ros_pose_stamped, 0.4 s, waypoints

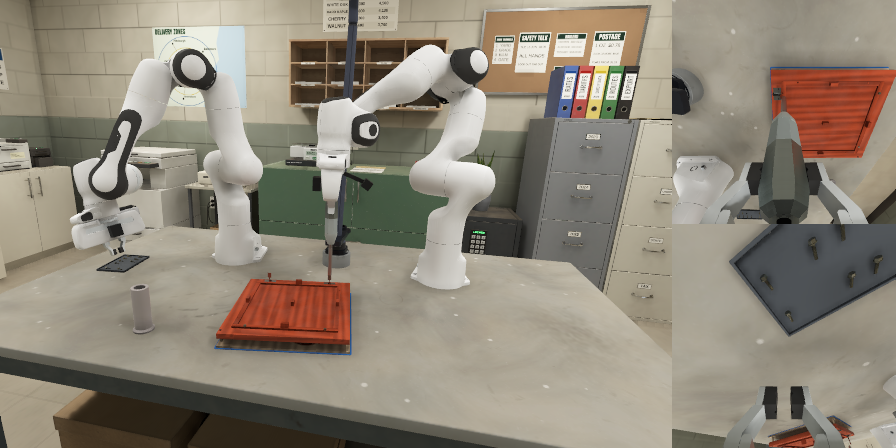R 296 -647 83, 0 26 -97, -90 42 11, 11. L 280 39 269, 0 0 -100, 98 18 0, 34. Camera 1290 263 494, -95 -20 -25, -21 98 3
right_pose: {position: {x: 0.2958, y: -0.6467, z: 0.0827}, orientation: {x: -0.528, y: 0.839, z: 0.111, w: 0.070}}
right_gripper: {position: 0.0112}
left_pose: {position: {x: 0.2803, y: 0.0395, z: 0.2691}, orientation: {x: 0.642, y: 0.767, z: -0.001, w: 0.003}}
left_gripper: {position: 0.0342}

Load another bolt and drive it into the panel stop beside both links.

right_pose: {position: {x: 0.2408, y: -0.6972, z: 0.0532}, orientation: {x: -0.695, y: 0.718, z: 0.019, w: 0.016}}
left_pose: {position: {x: 0.2804, y: 0.0394, z: 0.2703}, orientation: {x: 0.642, y: 0.767, z: 0.000, w: 0.002}}
left_gripper: {position: 0.0000}
